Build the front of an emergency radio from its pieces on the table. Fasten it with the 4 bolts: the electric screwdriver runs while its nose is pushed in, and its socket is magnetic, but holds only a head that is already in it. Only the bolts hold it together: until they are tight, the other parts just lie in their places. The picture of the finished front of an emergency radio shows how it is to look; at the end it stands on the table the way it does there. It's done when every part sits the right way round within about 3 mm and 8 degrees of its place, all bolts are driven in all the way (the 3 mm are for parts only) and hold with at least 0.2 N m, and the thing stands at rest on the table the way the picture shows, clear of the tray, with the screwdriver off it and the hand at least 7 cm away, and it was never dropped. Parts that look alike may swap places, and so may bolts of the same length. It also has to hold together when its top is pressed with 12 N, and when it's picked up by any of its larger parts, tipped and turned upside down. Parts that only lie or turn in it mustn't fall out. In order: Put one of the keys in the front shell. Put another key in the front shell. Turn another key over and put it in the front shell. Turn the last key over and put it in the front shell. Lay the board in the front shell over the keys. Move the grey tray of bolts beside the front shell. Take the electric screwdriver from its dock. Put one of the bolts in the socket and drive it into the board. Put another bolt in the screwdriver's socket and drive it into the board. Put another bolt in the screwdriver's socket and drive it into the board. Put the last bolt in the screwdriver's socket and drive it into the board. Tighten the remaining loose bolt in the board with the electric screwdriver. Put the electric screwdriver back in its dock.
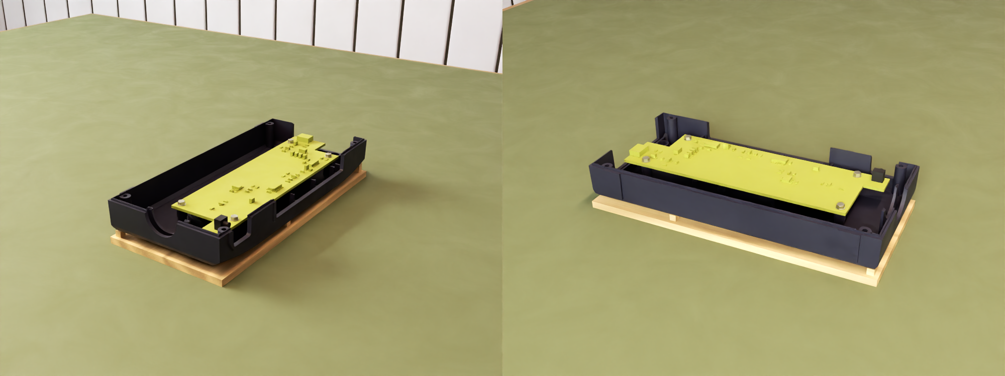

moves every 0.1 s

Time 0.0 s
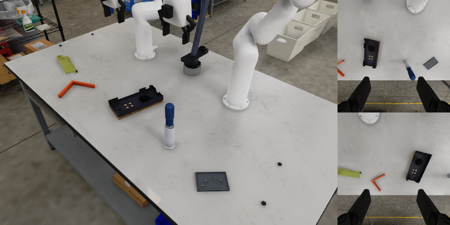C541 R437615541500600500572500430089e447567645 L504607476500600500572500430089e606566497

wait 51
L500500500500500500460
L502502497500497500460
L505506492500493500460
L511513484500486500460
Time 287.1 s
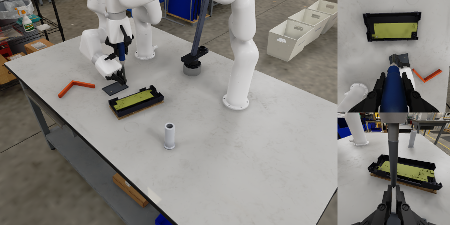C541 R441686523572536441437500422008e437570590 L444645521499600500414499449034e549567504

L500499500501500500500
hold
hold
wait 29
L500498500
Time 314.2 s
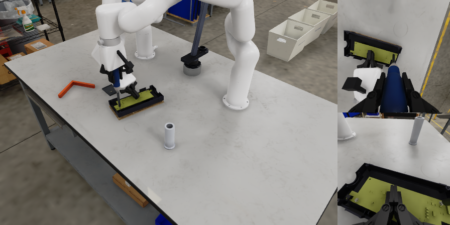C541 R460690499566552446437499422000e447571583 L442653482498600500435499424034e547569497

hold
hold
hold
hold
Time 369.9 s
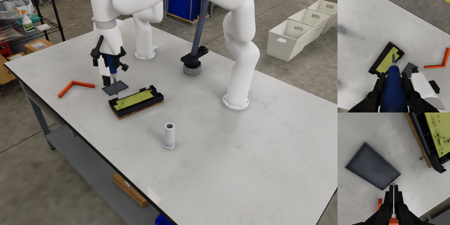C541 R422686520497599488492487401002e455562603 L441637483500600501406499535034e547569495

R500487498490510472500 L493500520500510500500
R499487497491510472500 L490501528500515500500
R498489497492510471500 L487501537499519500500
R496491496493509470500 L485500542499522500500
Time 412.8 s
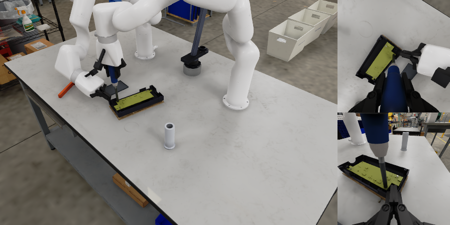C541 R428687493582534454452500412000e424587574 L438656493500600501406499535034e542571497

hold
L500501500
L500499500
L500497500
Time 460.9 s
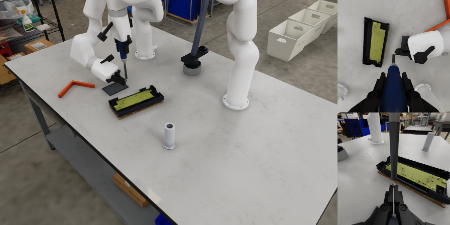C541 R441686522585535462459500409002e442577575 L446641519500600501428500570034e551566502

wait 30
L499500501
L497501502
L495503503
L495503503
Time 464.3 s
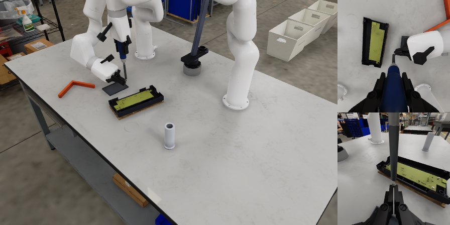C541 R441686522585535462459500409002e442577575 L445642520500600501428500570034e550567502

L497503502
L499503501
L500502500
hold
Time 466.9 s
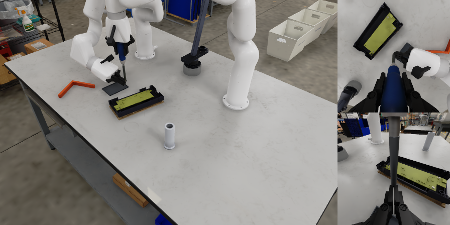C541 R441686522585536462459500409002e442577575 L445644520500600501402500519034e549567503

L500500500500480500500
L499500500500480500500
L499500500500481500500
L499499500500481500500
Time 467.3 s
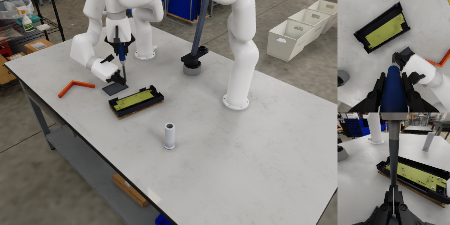C541 R441686522585535462459500409002e442577575 L444644520500600501400500491034e549567503

L500499500500480501500
L500499500500480501500
L500500500500480500500
L499500500500481500500
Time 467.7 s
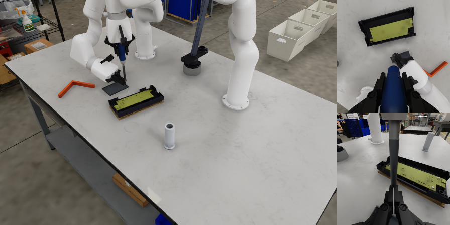C541 R441686522585535462459500409002e442577575 L444644520499600501407500462034e549567504

L500500500500487500500
L500500500500498500500
L500500500500505500500
hold
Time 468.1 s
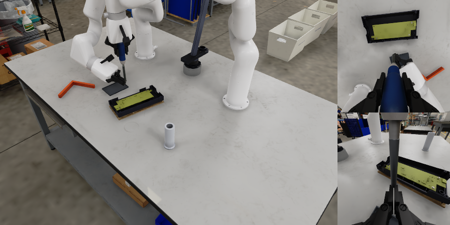C541 R441686522585535462459500409002e442577575 L444644520500600501410500455034e549567504

hold
hold
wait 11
R500500500500500500503
hold
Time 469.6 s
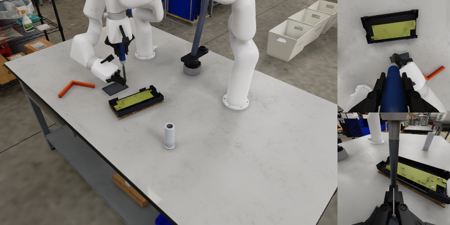C541 R441686522585536462459500409007e442577575 L444644520500600501410500456034e549567504

hold
hold
hold
hold
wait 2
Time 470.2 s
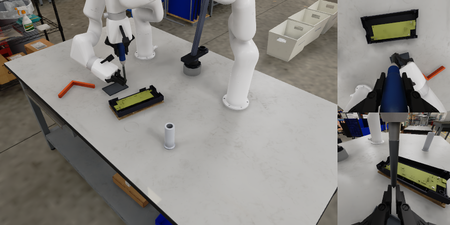C541 R441686522585535462459500409008e442577575 L444644520500600501410500456034e549567504

hold
hold
hold
hold
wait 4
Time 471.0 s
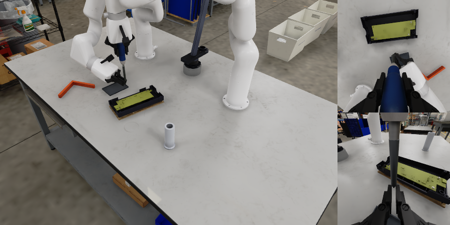C541 R441686522585535462459500409008e442577575 L444644520500600501410500456034e549567504

hold
hold
hold
hold
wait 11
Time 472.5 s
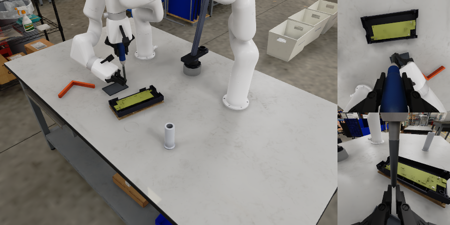C541 R441686522585535462459500409008e442577575 L444644520500600501410500456034e549567504

hold
hold
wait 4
L501497499
L504491498
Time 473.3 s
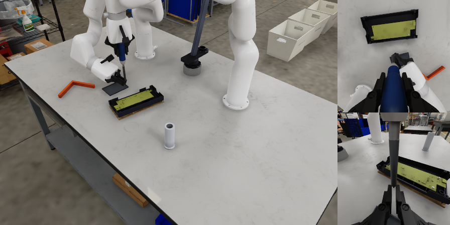C541 R441686522585535462459500409008e442577575 L444644520500600501410500456034e549567504

L511488494500501501500
L523492487500504501500
R501500498500500500492 L536498481500506500500
R505500493500500501500 L545501477500507500500
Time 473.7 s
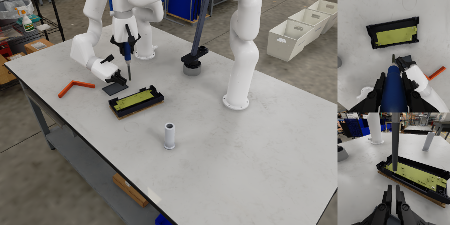C541 R442686522585535462459500409008e442577574 L454642515499600501408499461034e559563503

R510499487501500503500 L547501478500507500500
R517498479502500504500 L548502477500507499500
R522499473503500506500 L543504480500507499500
R527499466503500508500e523493502 L532510484500506500500
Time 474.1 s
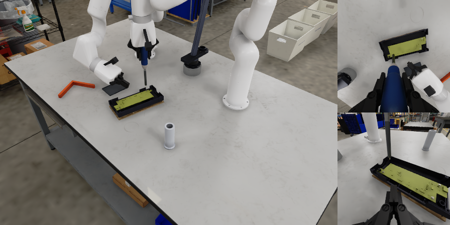C541 R448686514583541463459501409000e447575575 L473643506499600501404499471034e579561504

R526499465503500508500 L519515491500504499500
R525498467503500507500 L509516496499502499500
R519501475503501506500 L502514499
R513504483502500505500 L500513501
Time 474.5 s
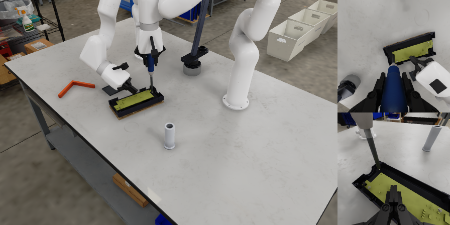C541 R458686501579550465459501409000e454574576 L478649504499600500403499474034e582561505

R508507490 L500512500
R503510496
R500509500 L500501500
hold
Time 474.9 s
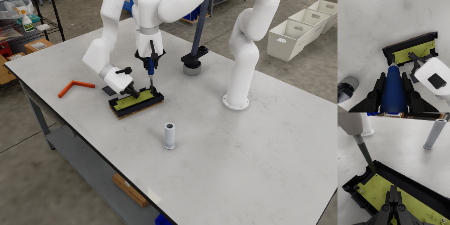C541 R460689499578552466460501409000e455576573 L478652504499600500403499474034e581561504

R500501500
hold
hold
hold
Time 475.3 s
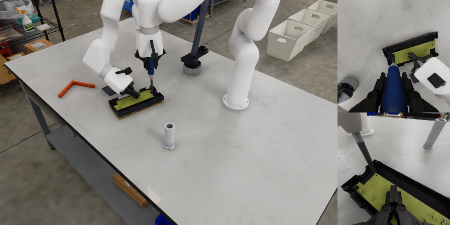C541 R460689499578552466459500409000e455576573 L478652504499600500403499474034e581561504

hold
hold
hold
hold
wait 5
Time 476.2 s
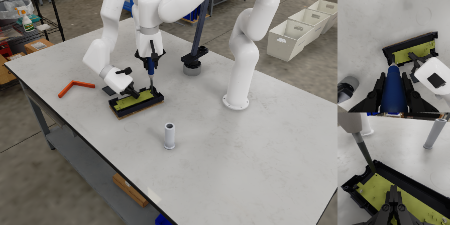C541 R460689499578552466459500409000e455576573 L478652504499600500403499474034e581561504

hold
hold
hold
hold
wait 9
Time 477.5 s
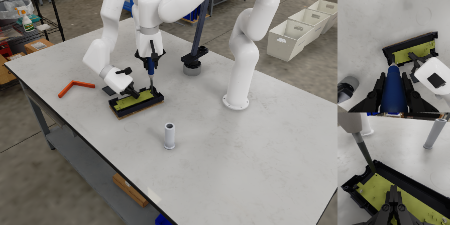C541 R460689499578552466459500409000e455576573 L478652504499600500403499474034e581561504

hold
hold
hold
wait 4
L500500500
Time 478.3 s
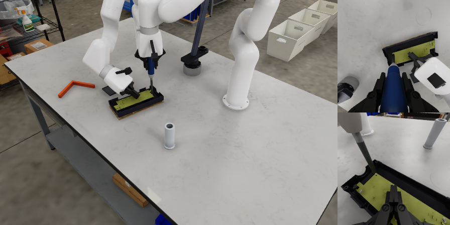C541 R460689499578552466459500409000e455576573 L478652504499600500403499474034e581561504

L499502501
L499503501499500500500
L500502501
L500500501
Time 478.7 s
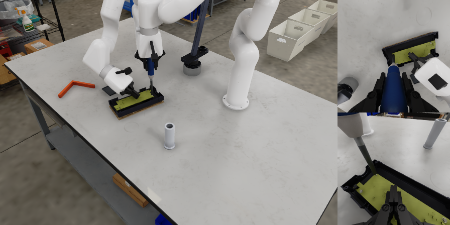C541 R460689499578552466459500409000e455576573 L478654504499600499403499474034e580561504

hold
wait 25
L499500500
L499501500
L500502500
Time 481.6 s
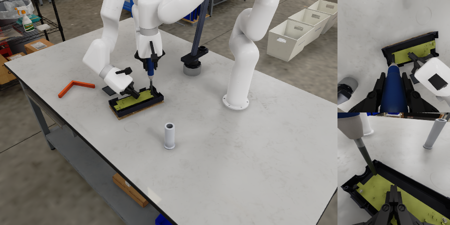C541 R460689499578552466459500409000e455576573 L477654505499600499403499474034e580561504

L500499500
hold
hold
L500499500
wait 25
L499498500500500499500
L499497500
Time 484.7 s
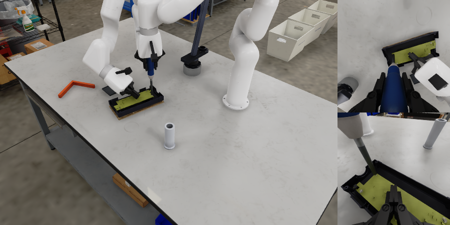C541 R460689499578552466459500409000e455576573 L477654505500600499403500474034e580561504

hold
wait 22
L500500500
L500501500
L500502500
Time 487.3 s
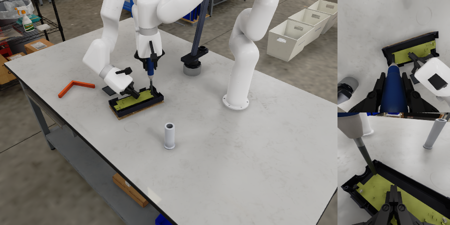C541 R460689499578552466459500409000e455576573 L477654505500600499403500474034e579561504

L500502500
L500502500
L500502500
L500503500
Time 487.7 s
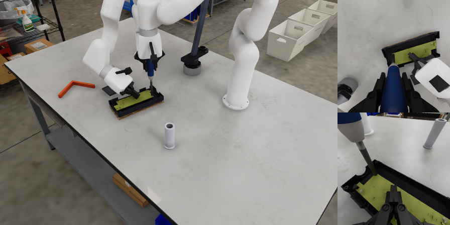C541 R460689499578552466459500409000e455576573 L477655505500600499403500474034e579561504

L500503500
L500503500
L500499500
hold
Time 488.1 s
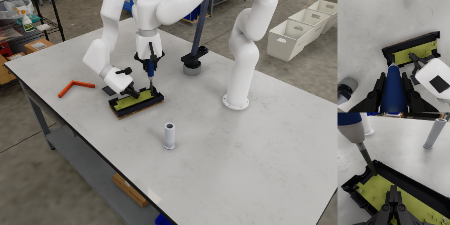C541 R460689499578552466459500409000e455576573 L477655505500600499403500474034e578561504

hold
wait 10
L501500500
L501501500
L501502500
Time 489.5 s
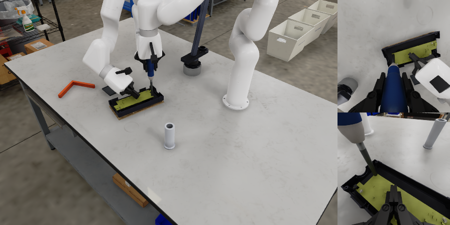C541 R460689499578552466459500409000e455576573 L477655505500600499403500474034e579561504

L501504500
L502505500
L502506500
L502506500
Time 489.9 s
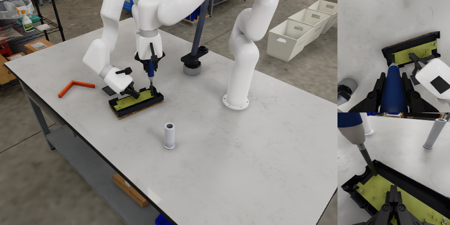C541 R460689499578552466459500409000e455576573 L478656505500600499403499474034e579561504

R499500500
L502506499
L502506499
L502507499
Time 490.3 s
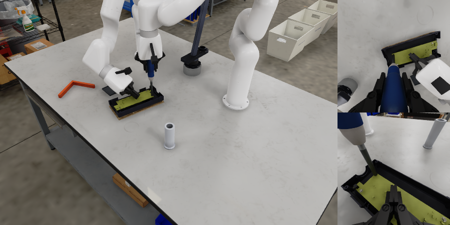C541 R460689499578552466459500409000e455576573 L478656505500600500403499474034e579561504

hold
hold
R500501500
R500502500
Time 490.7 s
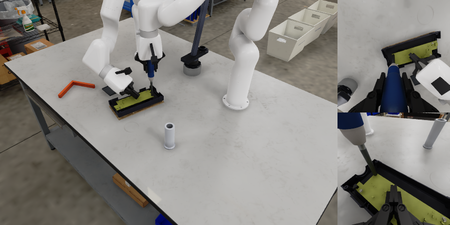C541 R460690499578552466459500409000e455576573 L478656504500600500403500474034e579561504

R500502501 L502506500
R500502501
R500502500
R500502500
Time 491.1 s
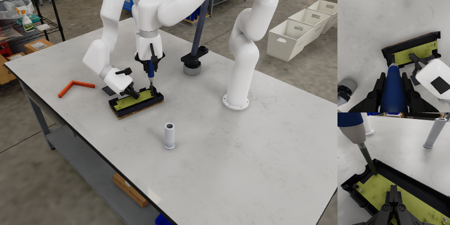C541 R460690499578552466459500409000e455576573 L478656505500600499403499474034e579561504

R500503500
hold
L501506500
hold
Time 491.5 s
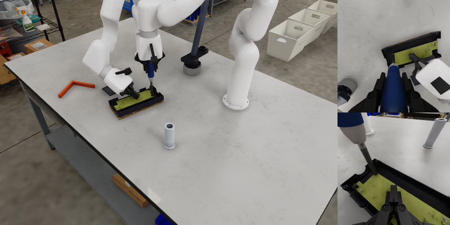C541 R460690499578552466460500409000e455576572 L477657504500600500403500474034e579561504

L502506500
L502506500
hold
hold
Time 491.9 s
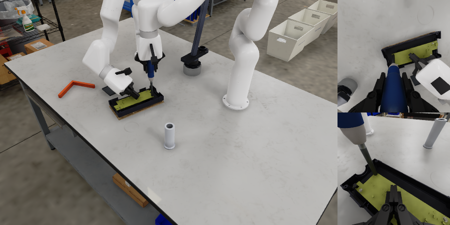C541 R460690499578552466460500409000e455576572 L478657505500600500403500474034e579561504

L502506500
hold
hold
L502506500
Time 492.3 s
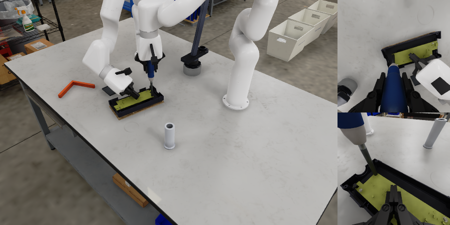C541 R460690499578552466460500409000e455576572 L478657505500600500403500474034e579561504

hold
hold
L501506500
hold
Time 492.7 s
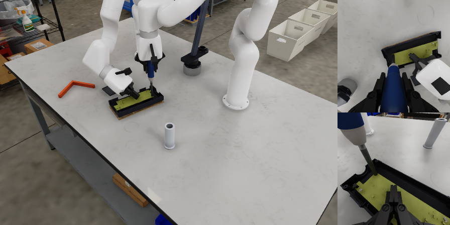C541 R460690499578552466460500409000e455576572 L477657505500600499403500474034e579561504

hold
hold
hold
hold
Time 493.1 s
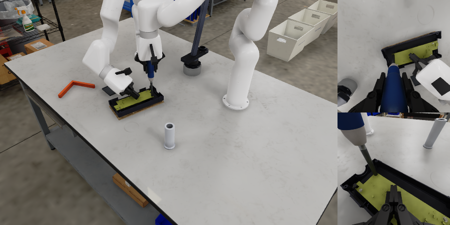C541 R460690499578552466460500409000e455576572 L477657505500600499403500474034e578561504

hold
hold
hold
L501503500
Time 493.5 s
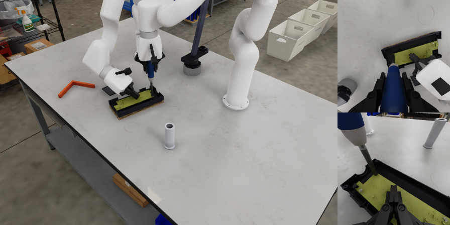C541 R460690499578552466460500409000e455576572 L477657505500600500403500474034e578561504

L501500500
L501499500
L500500500
L500500500
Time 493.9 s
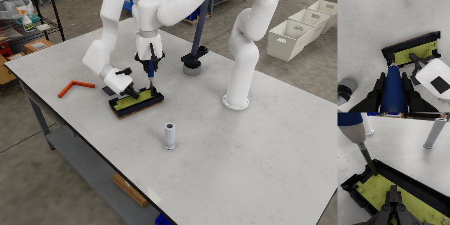C541 R460690499578552466460500409000e455576572 L478656505500600499403500474034e579561504

hold
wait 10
L500498500
L500496500
L500494500
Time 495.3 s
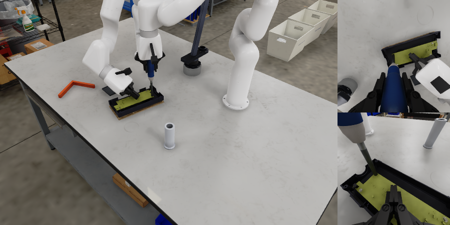C541 R460690499578552466460500409000e455576572 L478656505499600499403499474034e579561504

L499492500
L499492500
L500494499
L500494499
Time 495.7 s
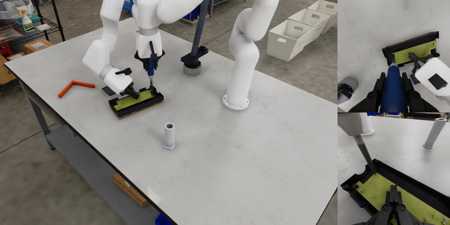C541 R460690499578552466460500409000e455576572 L478654505500600499403500474034e579561504

L499495500
hold
hold
L500499500
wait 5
